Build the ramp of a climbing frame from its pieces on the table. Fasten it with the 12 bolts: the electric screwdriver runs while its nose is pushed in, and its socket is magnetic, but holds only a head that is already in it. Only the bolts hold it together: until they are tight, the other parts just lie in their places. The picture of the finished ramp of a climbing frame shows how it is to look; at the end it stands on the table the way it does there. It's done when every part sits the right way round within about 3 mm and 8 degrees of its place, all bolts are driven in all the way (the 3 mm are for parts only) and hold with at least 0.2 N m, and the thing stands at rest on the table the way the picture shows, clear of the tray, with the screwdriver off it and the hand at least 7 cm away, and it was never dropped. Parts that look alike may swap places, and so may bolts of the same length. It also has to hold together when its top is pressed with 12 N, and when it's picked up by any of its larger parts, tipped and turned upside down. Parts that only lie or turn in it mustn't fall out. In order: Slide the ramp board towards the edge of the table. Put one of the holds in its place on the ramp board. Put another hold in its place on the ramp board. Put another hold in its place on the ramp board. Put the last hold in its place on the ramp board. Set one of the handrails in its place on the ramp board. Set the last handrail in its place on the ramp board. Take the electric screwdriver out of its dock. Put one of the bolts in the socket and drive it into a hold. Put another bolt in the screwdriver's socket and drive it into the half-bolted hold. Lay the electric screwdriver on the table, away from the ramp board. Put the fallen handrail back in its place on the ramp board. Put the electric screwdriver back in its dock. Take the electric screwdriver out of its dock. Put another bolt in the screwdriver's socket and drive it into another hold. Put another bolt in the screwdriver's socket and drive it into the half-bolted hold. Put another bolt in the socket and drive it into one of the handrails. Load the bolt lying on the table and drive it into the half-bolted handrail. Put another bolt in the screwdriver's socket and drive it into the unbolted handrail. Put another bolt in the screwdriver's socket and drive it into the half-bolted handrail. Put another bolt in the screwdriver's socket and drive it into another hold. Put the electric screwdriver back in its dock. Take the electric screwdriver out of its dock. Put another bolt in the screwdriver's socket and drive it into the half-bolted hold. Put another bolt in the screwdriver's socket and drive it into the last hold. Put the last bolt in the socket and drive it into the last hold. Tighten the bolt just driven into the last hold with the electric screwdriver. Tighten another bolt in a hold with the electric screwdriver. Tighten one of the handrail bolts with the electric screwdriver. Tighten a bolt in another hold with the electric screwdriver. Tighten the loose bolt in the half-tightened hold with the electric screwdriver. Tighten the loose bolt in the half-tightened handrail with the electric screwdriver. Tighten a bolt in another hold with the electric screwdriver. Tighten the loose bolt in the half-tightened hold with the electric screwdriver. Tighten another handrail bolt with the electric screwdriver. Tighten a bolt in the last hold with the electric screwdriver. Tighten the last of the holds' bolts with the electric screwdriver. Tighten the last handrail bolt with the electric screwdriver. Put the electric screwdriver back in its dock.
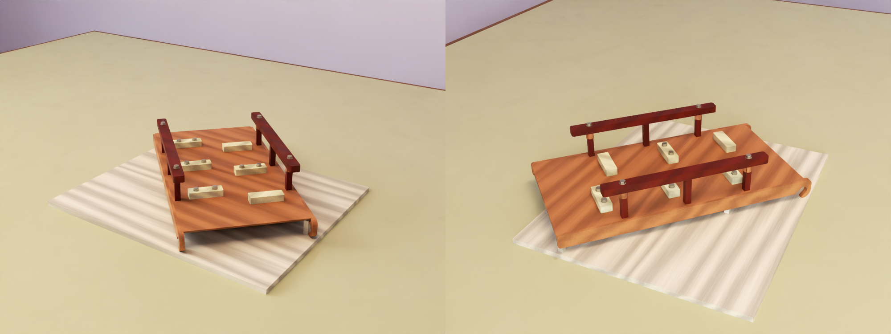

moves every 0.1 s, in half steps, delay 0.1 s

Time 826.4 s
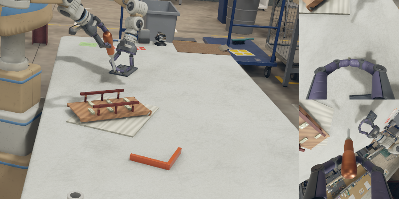C521 R471618713557561555484442580029t500476645i500522646e403564625 L482670771481586453403492524000t500507629i500494629e459588836

R504522573509496492500 L493498475461472522500
R505526556505498495500 L496498476466486515500i500511491
R505526540e522528530 L494496481474492511500
R503524528502500498500 L495496487483496507500
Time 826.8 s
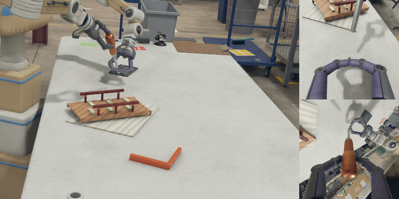C521 R472623728558556559480439577029t500476645i500522646e411572633 L481669765480569430402481509000t500507628i500494629e453596843

R501516516 L495496495493498503500
R499510506
R498500502
hold
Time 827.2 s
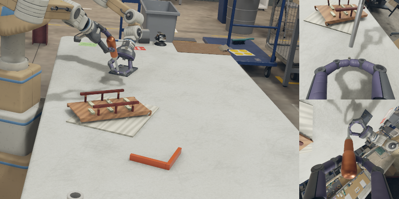C521 R473627731558555559480439577029t500476645i500522646e413576637 L480669764479565427403479508000t500507628i500494629e453598842

L498498498
hold
hold
hold
